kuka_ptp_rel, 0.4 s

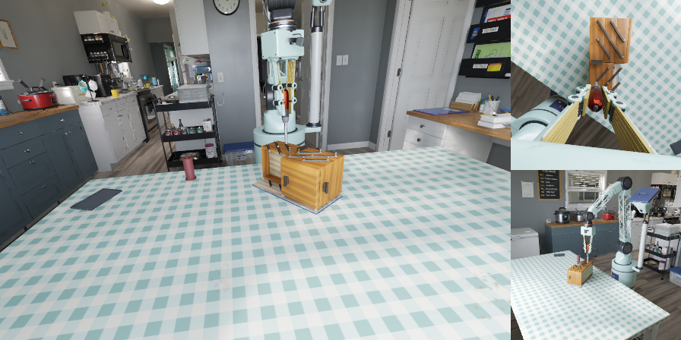R joints 9 2 133 1 45 140, 460 -61 289, 1 2 -100, 50 -86 -2, 27. Torso joints 11. Base. Camera 1327 -249 430, -92 7 -39, 10 99 -6

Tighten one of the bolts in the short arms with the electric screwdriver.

PTP_REL {A1 0.03, A2 0.05, A3 0.08, A4 0.01, A5 -0.13, A6 -0.05}
GRIP(0.5)
